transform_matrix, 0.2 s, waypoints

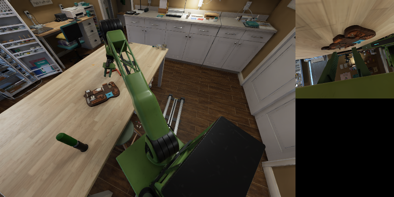R 865 -60 70, -56 64 -52, -75 -66 0, 40. Base. Camera -2 145 710, 48 -41 -78, -65 -76 0
matrix: 0.343 -0.753 -0.562 0.865 -0.391 -0.658 0.643 -0.060 -0.854 -0.001 -0.520 0.070; gripper: 0.040
base: 0.000 0.000 0.000

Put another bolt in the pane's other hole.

matrix: 0.308 -0.687 -0.658 0.876 -0.296 -0.727 0.619 -0.068 -0.904 0.004 -0.428 0.071
